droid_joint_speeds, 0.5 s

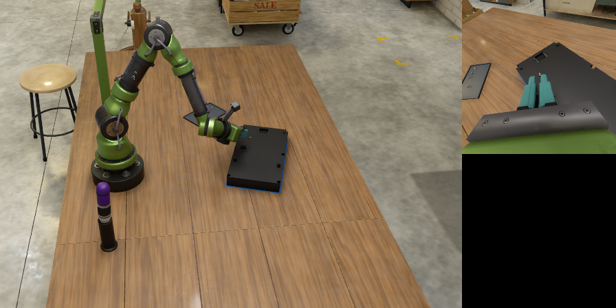R joints -15 26 -28 134 94 66 12, 421 74 853, 61 58 -54, 69 -73 0, 10. Camera 143 -1389 1902, 13 78 -61, 99 -14 3

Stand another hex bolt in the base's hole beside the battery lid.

[0.16, 0.21, 0.08, 0.06, 0.05, 0.40, -0.44, 0.89]
